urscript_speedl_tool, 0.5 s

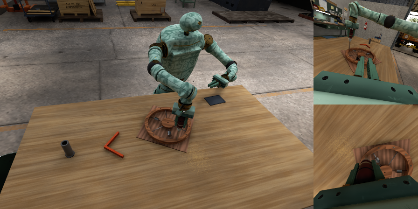R 173 692 623, -2 99 -11, -97 1 26, 35. L 420 669 974, -83 9 -56, -56 0 83, 10. Base. Camera 1631, 4 66 75, 100 -6 0

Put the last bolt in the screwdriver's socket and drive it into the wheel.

speedl(in_tool([0.000, 0.000, 0.001, 0.00, 0.00, 0.00]), a=5) # right
rq_move(198) # right
speedl(in_tool([0.000, 0.000, 0.000, 0.00, 0.00, 0.00]), a=5) # left
rq_move(232) # left
set_base([0.000, 0.000, 0.000])
